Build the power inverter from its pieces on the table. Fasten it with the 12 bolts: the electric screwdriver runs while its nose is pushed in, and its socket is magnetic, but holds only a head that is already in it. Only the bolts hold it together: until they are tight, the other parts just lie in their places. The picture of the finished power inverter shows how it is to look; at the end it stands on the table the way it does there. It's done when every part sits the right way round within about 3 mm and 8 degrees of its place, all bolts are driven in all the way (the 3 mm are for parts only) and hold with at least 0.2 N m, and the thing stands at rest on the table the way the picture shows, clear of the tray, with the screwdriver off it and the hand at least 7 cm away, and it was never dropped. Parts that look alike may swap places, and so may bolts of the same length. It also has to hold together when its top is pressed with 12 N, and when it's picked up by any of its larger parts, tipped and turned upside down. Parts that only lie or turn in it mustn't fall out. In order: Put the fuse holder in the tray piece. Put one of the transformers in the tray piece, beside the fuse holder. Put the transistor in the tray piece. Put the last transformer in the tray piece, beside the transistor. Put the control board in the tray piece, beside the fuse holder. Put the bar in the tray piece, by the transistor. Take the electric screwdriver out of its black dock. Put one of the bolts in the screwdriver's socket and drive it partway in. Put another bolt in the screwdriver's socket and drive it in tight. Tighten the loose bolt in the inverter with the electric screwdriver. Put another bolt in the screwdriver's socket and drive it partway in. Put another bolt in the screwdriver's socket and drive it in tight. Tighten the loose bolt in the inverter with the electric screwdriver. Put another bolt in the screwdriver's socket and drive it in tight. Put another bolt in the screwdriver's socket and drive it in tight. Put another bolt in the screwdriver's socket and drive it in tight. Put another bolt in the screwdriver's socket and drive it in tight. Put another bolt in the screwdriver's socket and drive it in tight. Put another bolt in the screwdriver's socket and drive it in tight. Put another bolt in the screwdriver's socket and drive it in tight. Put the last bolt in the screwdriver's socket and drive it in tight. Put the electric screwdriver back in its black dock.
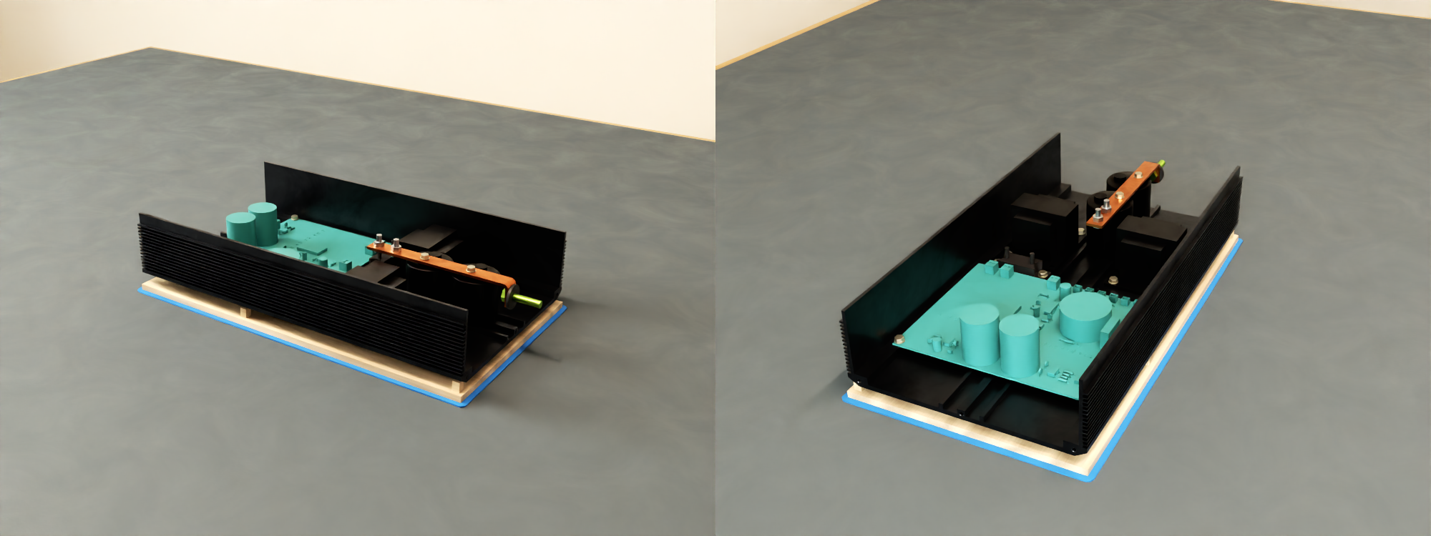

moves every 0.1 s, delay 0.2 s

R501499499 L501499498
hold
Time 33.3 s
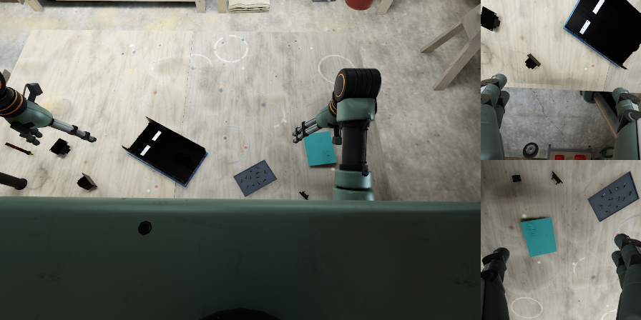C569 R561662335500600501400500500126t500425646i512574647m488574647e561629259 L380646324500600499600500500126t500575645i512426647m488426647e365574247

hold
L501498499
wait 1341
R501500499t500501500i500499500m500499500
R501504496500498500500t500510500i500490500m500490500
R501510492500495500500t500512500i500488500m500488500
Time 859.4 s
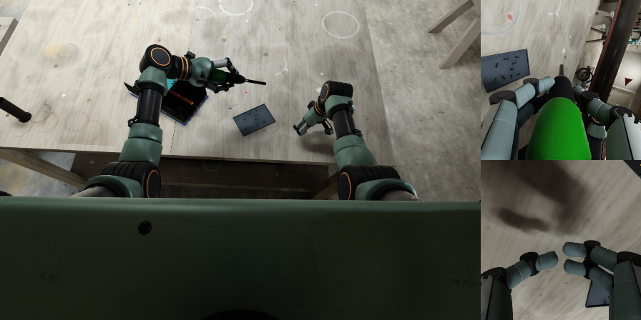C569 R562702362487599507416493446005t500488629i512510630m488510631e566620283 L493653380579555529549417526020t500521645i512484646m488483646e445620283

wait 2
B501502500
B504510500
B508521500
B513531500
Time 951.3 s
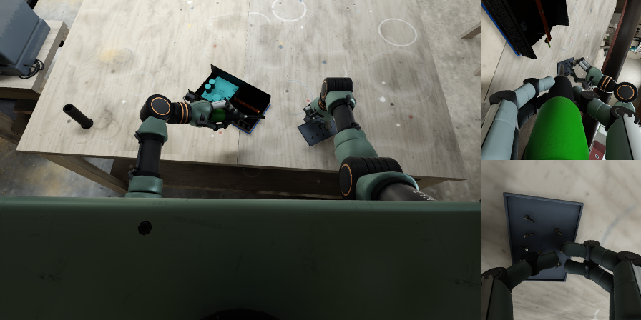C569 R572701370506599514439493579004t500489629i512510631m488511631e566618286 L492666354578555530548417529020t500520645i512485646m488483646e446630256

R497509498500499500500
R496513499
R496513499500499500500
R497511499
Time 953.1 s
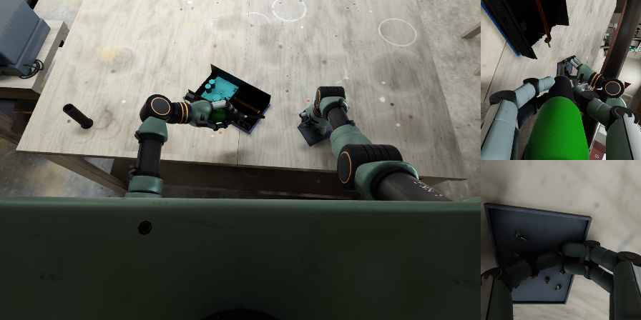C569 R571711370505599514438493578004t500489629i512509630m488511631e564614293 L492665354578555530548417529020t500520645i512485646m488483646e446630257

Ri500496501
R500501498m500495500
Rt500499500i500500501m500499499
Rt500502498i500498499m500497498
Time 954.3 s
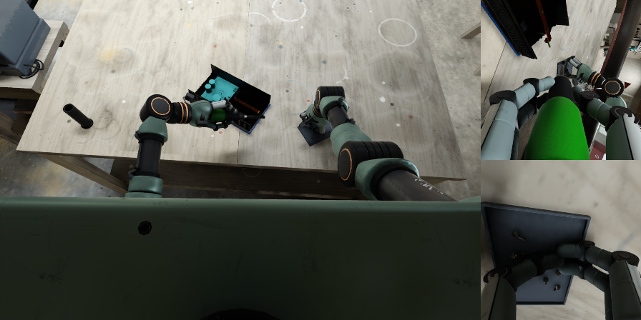C569 R571710370505599514438493578000t500495628i512505629m488504630e564614292 L492666354578555530548417529020t500520645i512485646m488483646e446630256

R500481499
R500479498
R499478498
R499484499
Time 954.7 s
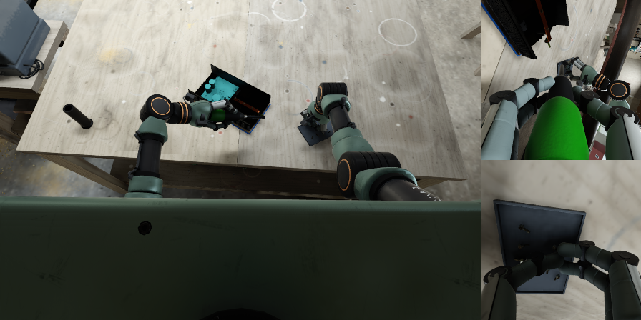C569 R571704370505599514438493578000t500495628i512505630m488504630e565618287 L492665354578555530548417529020t500520645i512485646m488483646e446630256

hold
hold
hold
hold
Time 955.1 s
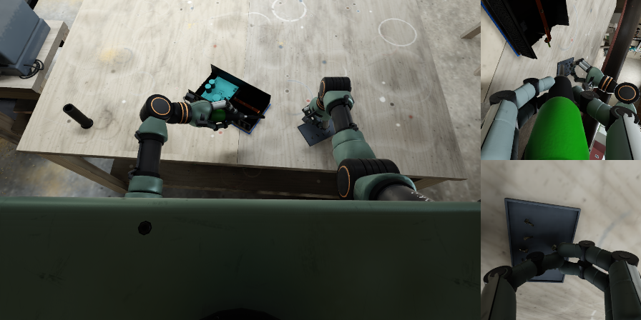C569 R571700370505599513438493578000t500495628i512505630m488504630e565618286 L492666354578555530548417529020t500520645i512485646m488483646e446630256

hold
hold
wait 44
R497498498500502502500
R492496498500507505500
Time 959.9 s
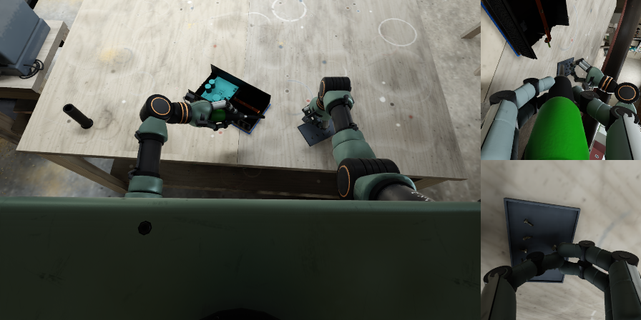C569 R570700370505599513438493578000t500495628i512505630m488504630e565618286 L492666354578555530548417529020t500520645i512485646m488483646e446630256

R485495498498515509500
R474493498496524515500
R465492498495532520500
R461492497492535523500
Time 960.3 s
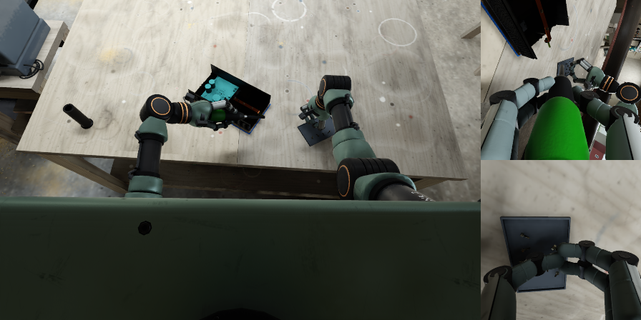C569 R563699370494599511458488590000t500495628i512505630m488504630e564618287 L492665354578555530548417529020t500520645i512485646m488483646e445630256

R459490496490537524500
R459489497487537524500
R461490497485534523500
R464490496485531521500
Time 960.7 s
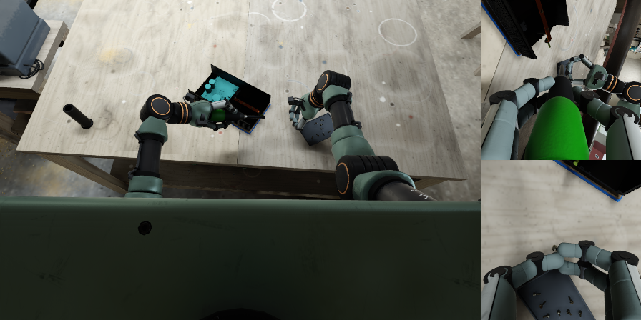C569 R546695369466594507514497599000t500495628i512505630m488504630e564618287 L492666354578555530548417529020t500520645i512485646m488483646e446630256

R471492495487524517500
R480495496491516511500
R490497498495508506500
hold
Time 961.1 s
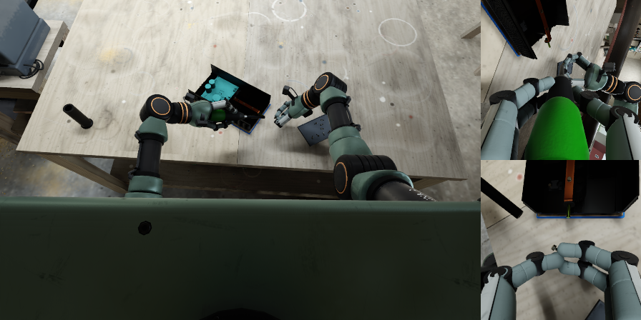C569 R533692367446584506546523586000t500495628i512505630m488504630e563618287 L492666354578555530548417529020t500520645i512485646m488483646e446630256

hold
Li500525488
R500499499
hold
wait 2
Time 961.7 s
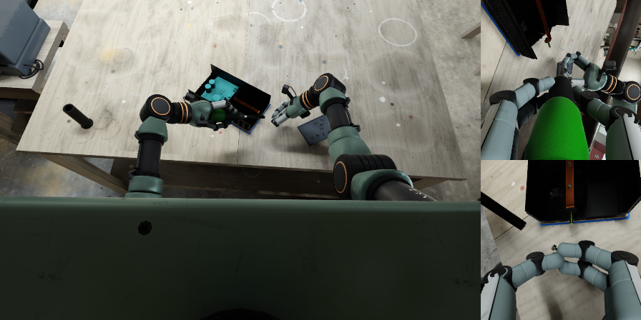C569 R532692367444583506547525584000t500495628i512505630m488504630e563617288 L492666354578555530548417529020t500520645i512485646m488483646e446630256

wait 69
R498497498 L499498499502501501500
R495495497500501500500 L499498499505503502500
R490493496 L500499498509506503500
R487491494 L500499498513509505500
R487491494 L499498499515510505500
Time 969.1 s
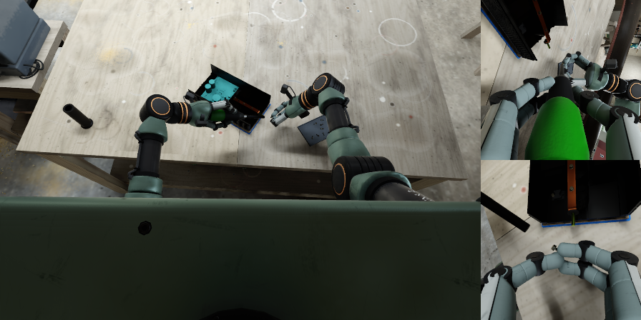C569 R530691367444583507548525584000t500495628i512505630m488504630e561618286 L492666354578555530551417520020t500520645i512485646m488483646e445630256

R490492495499500500500 L499497499515509505500
R494495496 L500498499511507504500
R497496498 L501498499507505503500
hold
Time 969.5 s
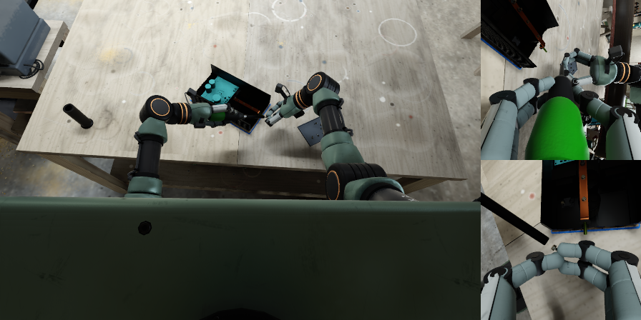C569 R526688365445583506548526584000t500495628i512505630m488504630e559620284 L492665354578555531558419497020t500520645i512485646m488483646e446630256

hold
hold
hold
hold
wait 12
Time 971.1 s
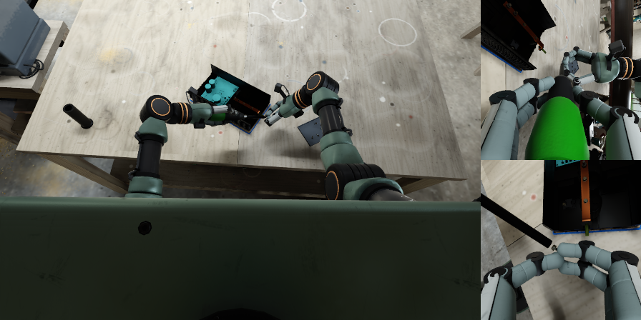C569 R525688365444583506548526584000t500495628i512505630m488504630e559620283 L492665354578555531559420493020t500520645i512485646m488483646e446630256

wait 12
R498498498
R497498498
R497497498
hold
R498498499
R499499499t500502499i500498499m500498499
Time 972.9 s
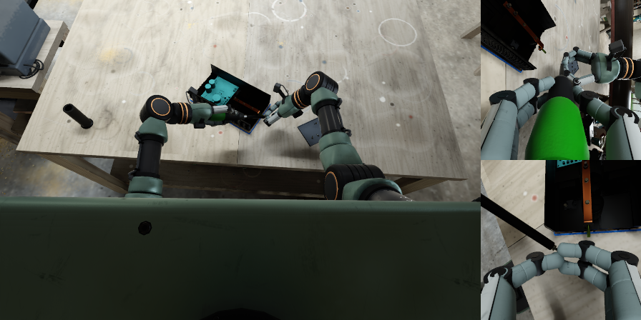C569 R524687365444583506548526584000t500495628i512505630m488504630e558620283 L492665354578555531559420493020t500520645i512485646m488483646e446630256

R499499498
hold
hold
R500498499
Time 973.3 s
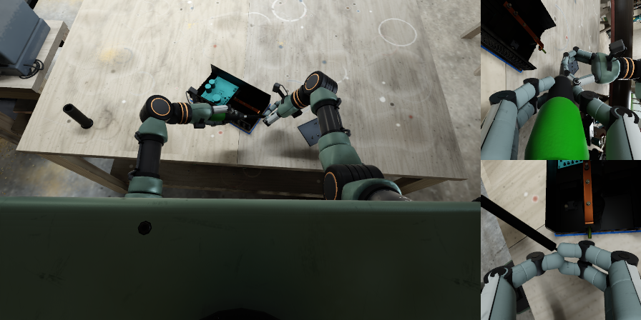C569 R524687365444583506548526584000t500495628i512505630m488504630e558620283 L492665354578555531559420493020t500520645i512485646m488483646e446630256

R500497499
R500497500
R500497499
R500497499
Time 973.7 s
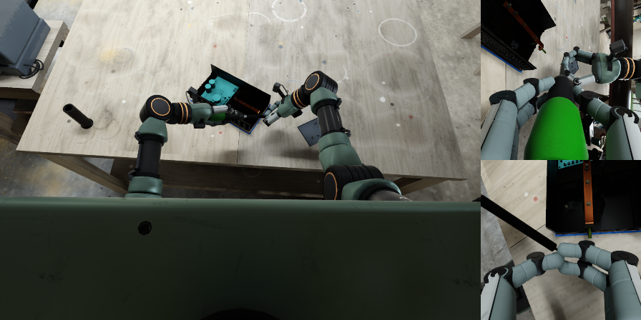C569 R524687365444583506548526584000t500495628i512505630m488504630e558620283 L492665354578555531559420493020t500520645i512485646m488483646e446630256

hold
hold
R499499498
hold
R499499498
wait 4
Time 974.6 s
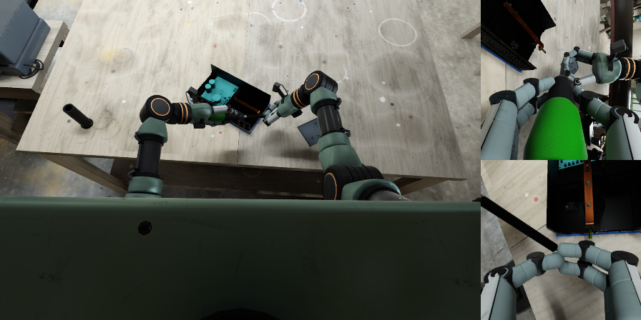C569 R524686365444583506548526584000t500495628i512505630m488504630e558620283 L492665354578555531559420493020t500520645i512485646m488482646e446630256

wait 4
R500499499m500499499
R501500499t500501500i500499500m500499500
hold
R502500500t500500501m500499500
R503500500m500500499
R503500500
hold
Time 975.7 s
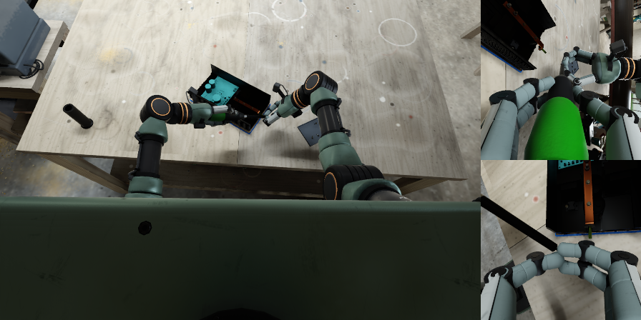C569 R524687365444583506548526584000t500495629i512505630m488504630e558620283 L492665354578555531559420493020t500520645i512485646m488482646e446630256

Rm500499500
L499498498
hold
Ri500500501
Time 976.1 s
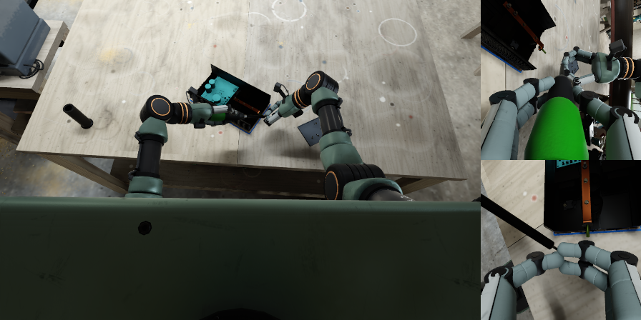C569 R525687365444583506548526584000t500495629i512505630m488505630e558620283 L492665354578555531559420493020t500520645i512485646m488482646e446630256

Ri500500501
Ri500501500
R500500499i500500499
hold
hold
